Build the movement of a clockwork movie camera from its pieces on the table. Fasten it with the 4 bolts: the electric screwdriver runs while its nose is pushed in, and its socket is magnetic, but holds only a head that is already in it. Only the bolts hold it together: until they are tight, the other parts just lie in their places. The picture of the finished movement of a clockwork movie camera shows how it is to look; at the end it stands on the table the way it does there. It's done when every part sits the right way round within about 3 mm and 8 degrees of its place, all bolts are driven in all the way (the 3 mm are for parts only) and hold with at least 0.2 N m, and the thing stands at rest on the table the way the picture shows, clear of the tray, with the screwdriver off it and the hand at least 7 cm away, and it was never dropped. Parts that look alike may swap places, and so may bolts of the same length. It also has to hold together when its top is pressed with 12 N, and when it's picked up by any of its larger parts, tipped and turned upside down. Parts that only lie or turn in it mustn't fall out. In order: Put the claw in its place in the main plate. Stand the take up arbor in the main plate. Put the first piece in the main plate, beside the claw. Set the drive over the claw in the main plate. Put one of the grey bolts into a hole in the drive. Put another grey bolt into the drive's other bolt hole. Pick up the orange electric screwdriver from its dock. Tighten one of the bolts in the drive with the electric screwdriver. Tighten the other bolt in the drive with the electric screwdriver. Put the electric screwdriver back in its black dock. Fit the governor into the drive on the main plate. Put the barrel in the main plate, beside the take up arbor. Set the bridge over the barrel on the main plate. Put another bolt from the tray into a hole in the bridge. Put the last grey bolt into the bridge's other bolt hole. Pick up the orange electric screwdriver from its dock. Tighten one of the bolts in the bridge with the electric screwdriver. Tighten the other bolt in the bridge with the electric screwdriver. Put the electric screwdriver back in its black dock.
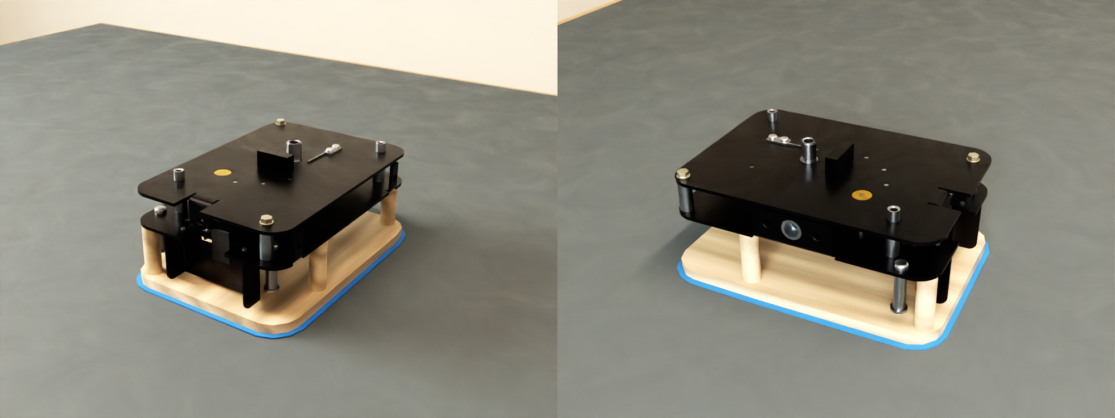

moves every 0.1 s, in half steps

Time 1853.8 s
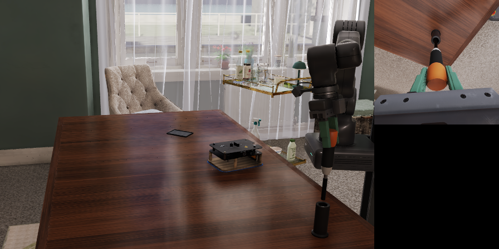C516 R596591524516597484569500573038e633522614

R501522506
R501522506
R502520504
R501518502
R501512502
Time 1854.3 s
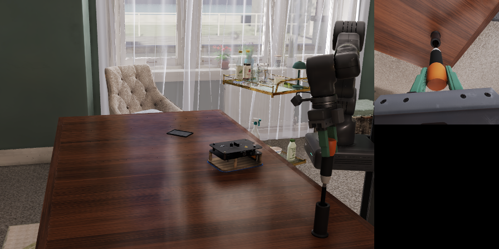C516 R596598525516597484569500573038e633523613

R501506502
hold
hold
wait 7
R502502504
R502510504
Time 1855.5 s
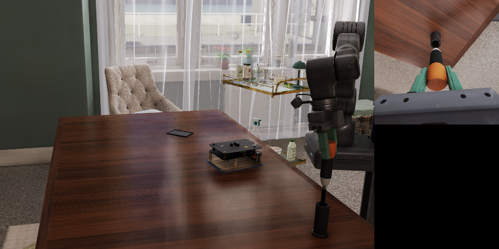C516 R596599525516597484569500573038e633523613

R501520502
R501532502
R503538501
R504536503
R504530503
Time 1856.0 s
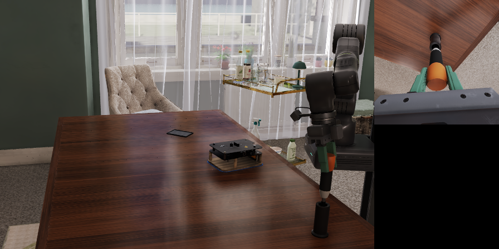C516 R596609525516597484569500573038e632525611

R500524504
R499518503
R501514502
R501510502
R501504502
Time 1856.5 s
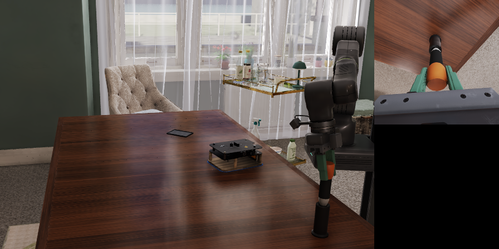C516 R596614525516597484569500573038e632527610

R499500503
hold
hold
R501496502
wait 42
R501500502
R501506502499500498518
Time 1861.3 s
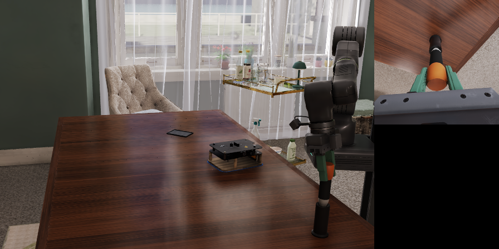C516 R596615525516597484569500573038e632527610

R501506502
R502500504500500500500
R502498504
hold
hold
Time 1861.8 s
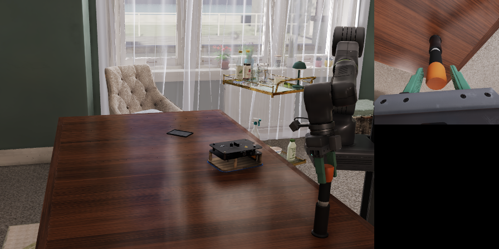C516 R596616525517597484569500573056e631527610

hold
hold
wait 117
R501494502
R499490503
R497482504
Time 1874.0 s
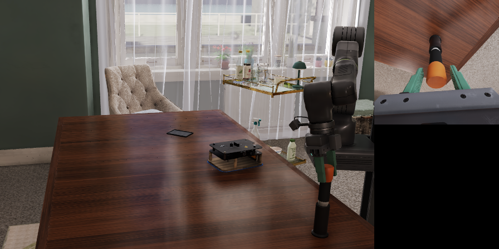C516 R596615525517597484569500573056e631527610

R496474502
R499466503
R500460504
R498458505
R496458505
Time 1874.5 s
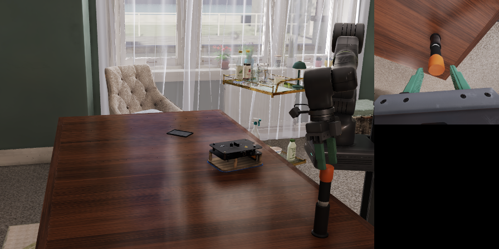C516 R595605525517597484569500573056e632524612

R497458504
R499458503
R502462504
R502470504
R501478502
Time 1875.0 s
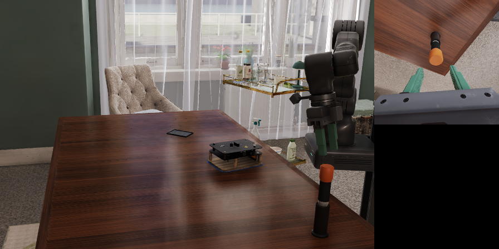C516 R595595526517597484569500573056e632522614

R501484502
R501490502
hold
hold
hold
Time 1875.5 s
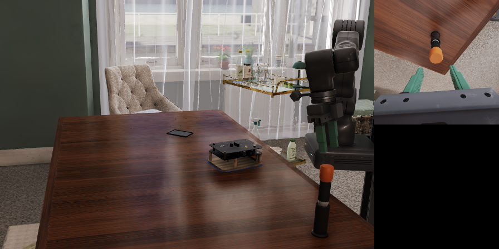C516 R595594526517597484569500573056e632522614

hold
hold
hold
hold
hold
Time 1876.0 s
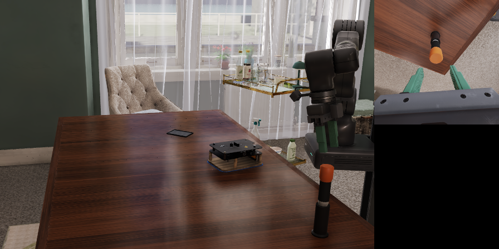C516 R595594526517597484569500573056e632522614

done
